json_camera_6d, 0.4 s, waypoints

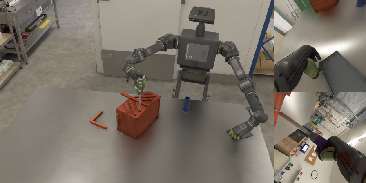R 10 -7 1584, -10 69 -72, 99 14 -1, 0, tips 35 63 103, 20 37 69, 6 36 68, -9 33 63, -22 38 55. L 639 299 1798, -4 73 68, 97 -13 19, 0, tips 18 -36 107, 19 -58 108, 6 -44 74, -10 -40 66, -21 -39 59. Base. Camera 2090, 1 -80 -60
{"right": {"position": [0.010, -0.007, 1.584], "rotation": [-0.094, 0.711, 0.697, 0.990, 0.138, -0.008], "gripper": 0.000, "thumb": [0.035, 0.063, 0.103], "index": [0.020, 0.037, 0.069], "middle": [0.006, 0.036, 0.068], "ring": [-0.009, 0.033, 0.063], "little": [-0.022, 0.038, 0.055]}, "left": {"position": [0.639, 0.299, 1.798], "rotation": [-0.228, -0.671, 0.706, 0.973, -0.131, 0.190], "gripper": 0.000, "thumb": [0.018, -0.036, 0.107], "index": [0.019, -0.058, 0.108], "middle": [0.006, -0.044, 0.074], "ring": [-0.010, -0.040, 0.066], "little": [-0.021, -0.039, 0.059]}, "base": [0.000, 0.000, 0.000]}

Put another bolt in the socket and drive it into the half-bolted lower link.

{"right": {"position": [0.007, 0.002, 1.578], "rotation": [-0.086, 0.708, 0.701, 0.991, 0.130, -0.010], "gripper": 0.000, "thumb": [0.034, 0.066, 0.101], "index": [0.021, 0.044, 0.058], "middle": [0.005, 0.044, 0.059], "ring": [-0.009, 0.044, 0.052], "little": [-0.022, 0.037, 0.055]}, "left": {"position": [0.639, 0.298, 1.797], "rotation": [-0.228, -0.671, 0.706, 0.973, -0.131, 0.190], "gripper": 0.000, "thumb": [0.018, -0.036, 0.107], "index": [0.019, -0.058, 0.108], "middle": [0.006, -0.044, 0.074], "ring": [-0.010, -0.040, 0.066], "little": [-0.021, -0.039, 0.059]}, "base": [0.000, -0.001, 0.000]}
